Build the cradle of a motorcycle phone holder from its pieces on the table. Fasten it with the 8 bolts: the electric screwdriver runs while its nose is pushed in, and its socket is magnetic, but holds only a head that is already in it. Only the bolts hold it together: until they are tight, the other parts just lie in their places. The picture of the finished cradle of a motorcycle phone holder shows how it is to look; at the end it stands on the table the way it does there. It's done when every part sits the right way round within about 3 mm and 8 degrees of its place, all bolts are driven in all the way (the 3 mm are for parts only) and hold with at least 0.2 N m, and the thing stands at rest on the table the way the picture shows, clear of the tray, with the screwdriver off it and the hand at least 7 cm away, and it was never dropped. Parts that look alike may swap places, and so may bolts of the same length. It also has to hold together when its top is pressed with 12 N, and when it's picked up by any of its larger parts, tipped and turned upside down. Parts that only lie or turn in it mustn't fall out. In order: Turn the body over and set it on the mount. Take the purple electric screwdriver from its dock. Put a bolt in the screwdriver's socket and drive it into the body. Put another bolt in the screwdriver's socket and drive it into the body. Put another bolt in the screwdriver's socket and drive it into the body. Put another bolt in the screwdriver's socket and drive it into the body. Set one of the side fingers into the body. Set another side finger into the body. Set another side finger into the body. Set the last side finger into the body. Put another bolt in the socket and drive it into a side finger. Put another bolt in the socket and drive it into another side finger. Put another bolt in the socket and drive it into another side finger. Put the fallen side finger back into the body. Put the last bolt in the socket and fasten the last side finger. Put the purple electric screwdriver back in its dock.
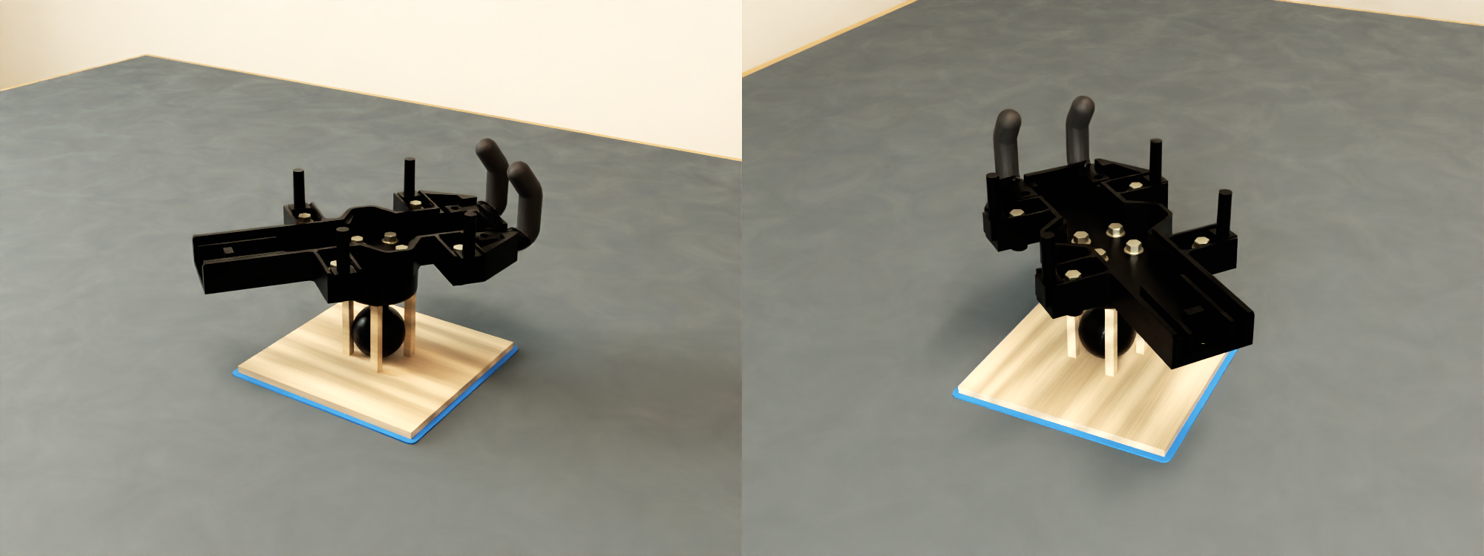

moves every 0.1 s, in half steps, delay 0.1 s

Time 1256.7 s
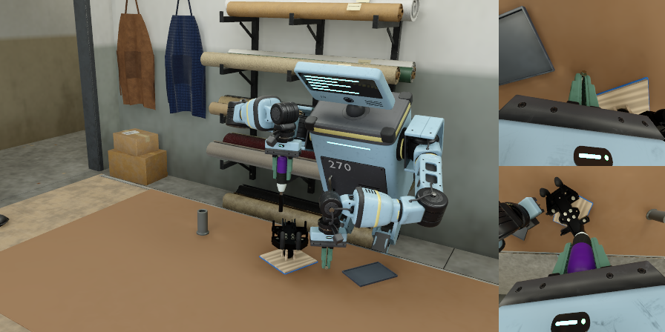C518 R526637629500600498405500531034e490598696 L562700599500600500400500503004e639649601

L501460504506446507500
L501480504509436510500
L501492504510430510500e524512497
L501494504512430509500
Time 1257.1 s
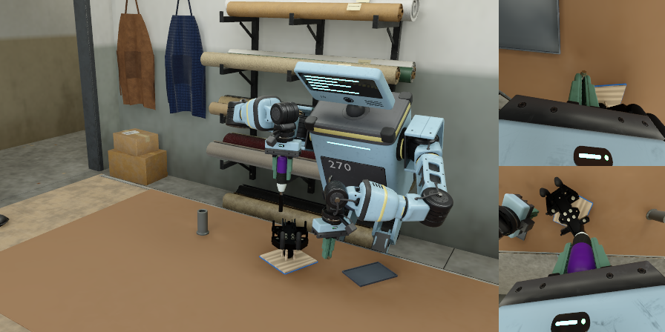C518 R526637629500600498405500531034e490598696 L562693599492600503408494461004e642648600

L501492504514430509500
L501494504516430509500
L501496506518432508500
L501494506518432508500
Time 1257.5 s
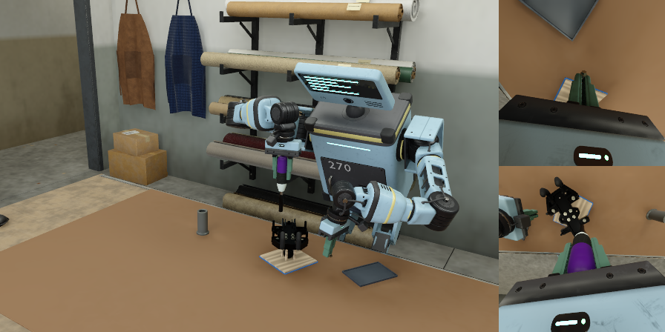C518 R526637629500600498405500531034e490599696 L562691600483598507441496420004e647652600

L503494505522432507500
L501492506524432507500e524514505
L501492506526432506500
L501492506526434504500
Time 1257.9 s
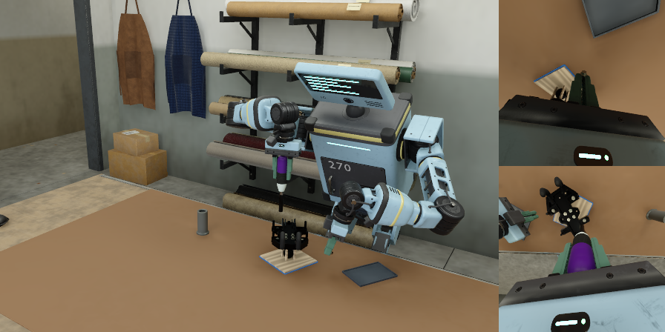C518 R526637629499600498405500531034e490599696 L563690602473595512488509401004e652656601

L501494506528436504500
L501492506530436505500
L503492505534436505500
L503490505536436504500
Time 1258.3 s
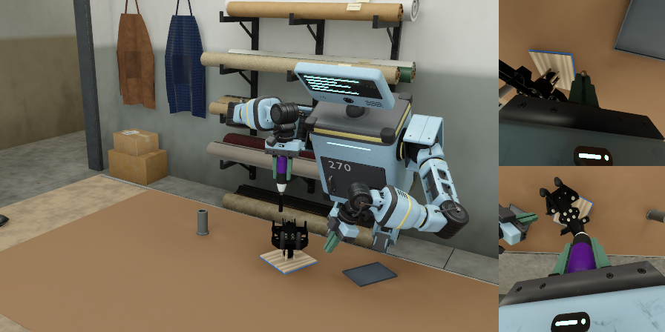C518 R526637629500600498405500531034e490599696 L563688603462591516534530411004e657660603

L501490506538438504500
L502490508538440504500
L504490507540442503500e525516511
L504490507544442502500
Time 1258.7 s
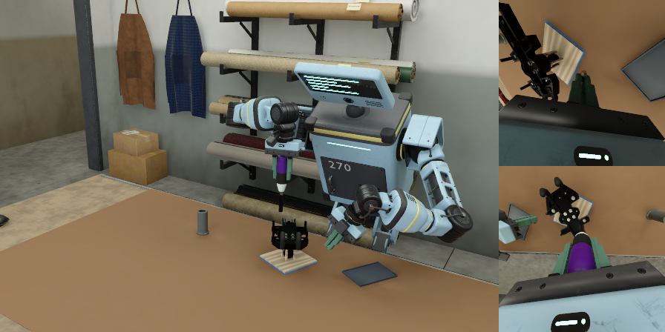C518 R526637629500600498405500531034e490599696 L564686604451585521567552447004e662665606

L502490508546444502500
L501488506548446501500
L503488505549448501500
L503488505552450502500
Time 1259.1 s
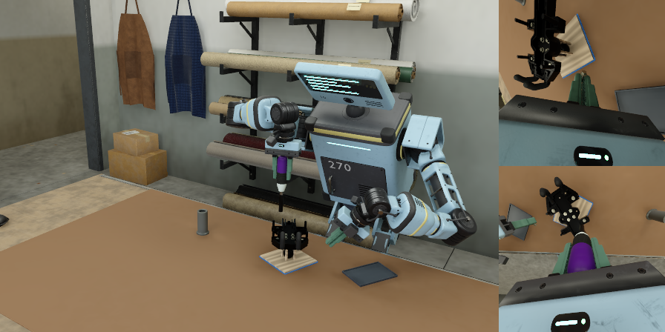C518 R526637629500600498405500531034e490599696 L564683606440575526578562499004e667669609

L504488507552452502500
L504486509554454502500
L504484509558458503500
L504484509561462505500
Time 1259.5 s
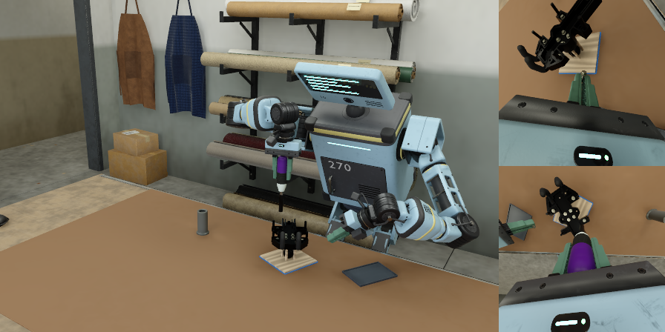C518 R526637629500600498405500531034e490599696 L565680607428563531568553550004e672674613

L504482509561464505500
L506480509563468506500
L506476509564474512500
L509476510561478517500
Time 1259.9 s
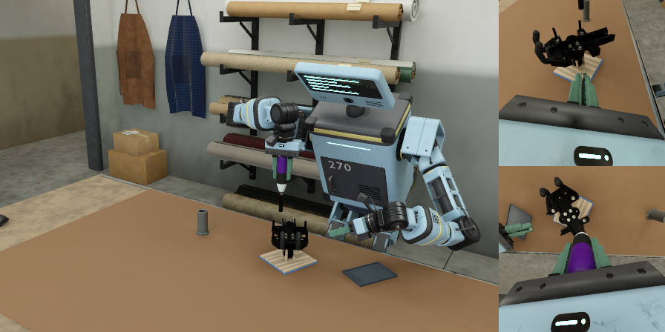C518 R526637629500600498405500531034e490599696 L566676609417543536549523584004e676680619

L509478510549486517500
L508480508533494519500
L505488505516498515500
L502496501505498505500
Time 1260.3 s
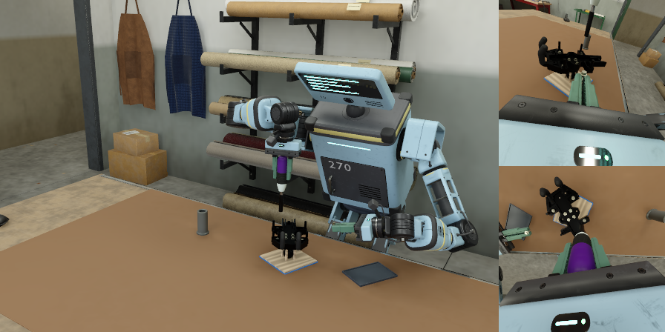C518 R526637629500600498405500531034e490599696 L568672611410520539540500592004e679686627

hold
hold
hold
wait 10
R517498492
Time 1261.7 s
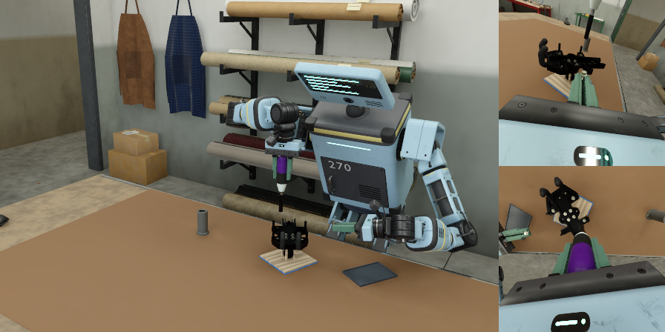C518 R526637629499600498405500531034e490599696 L568671611410519538539500592004e680687629

R541498482
R569498470 L500500500
R588496463
R597494459e567486444
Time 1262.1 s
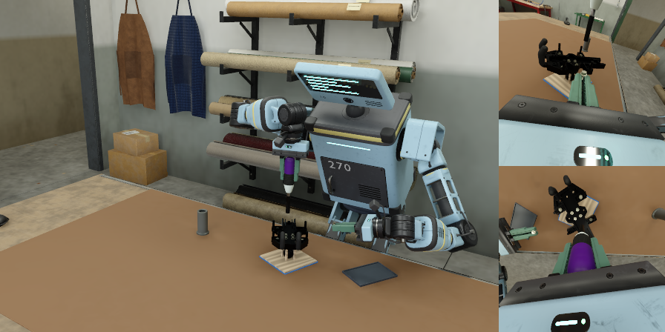C518 R534637626500600498405500531034e495598691 L568671611410519538539500592004e680687629

R596494455
R594494452
R594496452
R579494461
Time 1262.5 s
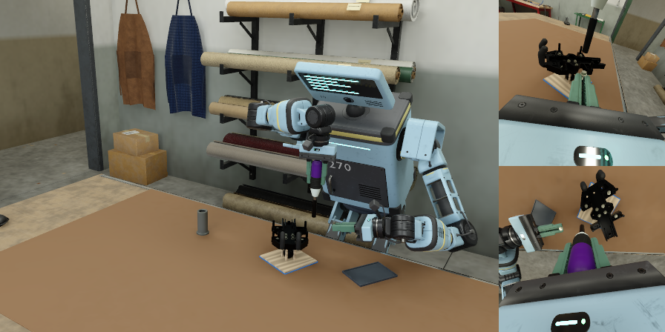C518 R555636616499600498405500531034e511596678 L568671611410519538539500592004e679687629

R558494474
R530496487
R509498496
R500498500
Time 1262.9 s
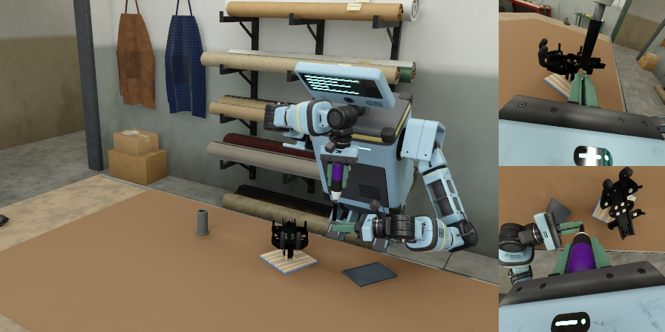C518 R568635610499600498405500531034e524596672 L568671611410519538539500592004e679687629

hold
hold
hold
hold
R500498500
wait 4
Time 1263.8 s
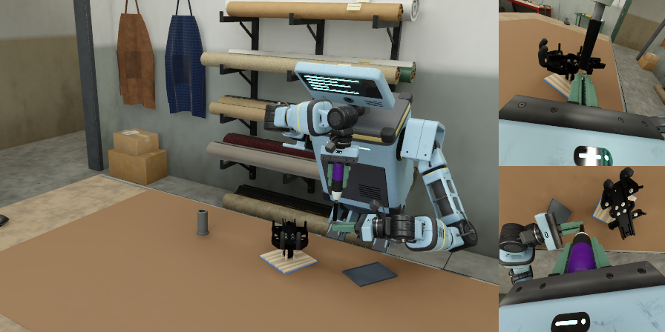C518 R568635610500600498405500531034e524596672 L568671611410519538539500592004e680687629

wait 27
R501502506
R500506510
R500506508
R501504504
R500504500
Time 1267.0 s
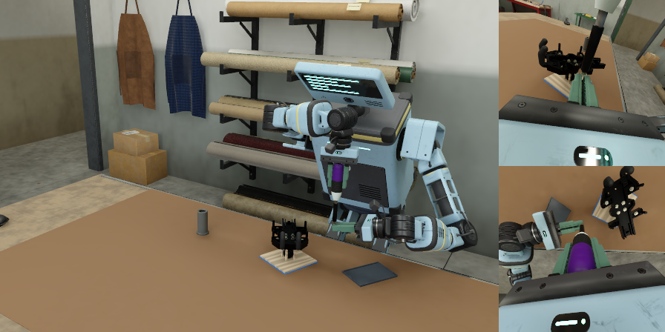C518 R569637611499600498405500530034e522596672 L568671611410519538539500592004e680687629

R500504500
R500504500
R500506500 L500498500
R500508500
